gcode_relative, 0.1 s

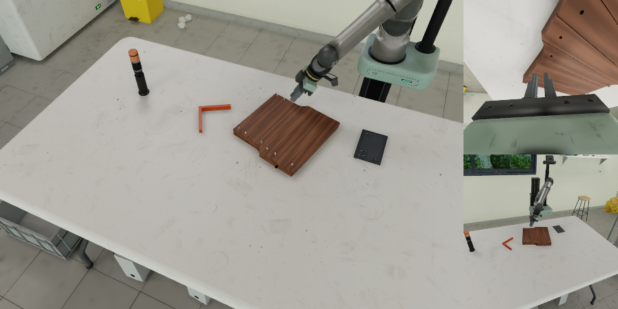R 522 -281 829, 15 -44 -89, 94 34 -1, 12. Base. Camera 1635 2 1849, -56 -29 -77, -42 91 -3

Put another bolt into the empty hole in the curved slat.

G91 G1 X2.6 Y9.3 Z2.3 A1.6 B0.7 C3.7 S12.0
